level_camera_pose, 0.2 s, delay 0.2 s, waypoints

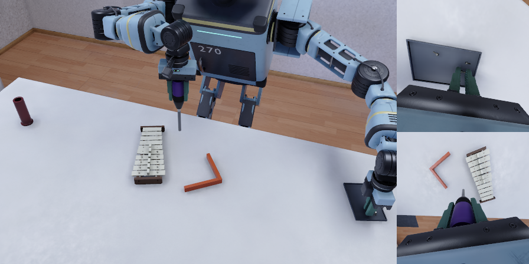R -63 697 953, -1 100 -5, -100 -1 7, 37. L 533 946 698, 0 100 0, -8 0 -100, 11. Base. Camera 965, 0 67 75, 100 0 0
R484674488499600495400499507037 L633737424500600500492500400011 B500500500

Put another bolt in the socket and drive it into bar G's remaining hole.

R484674488499600496400500507001 L633737425500600500491500400000 B500501500
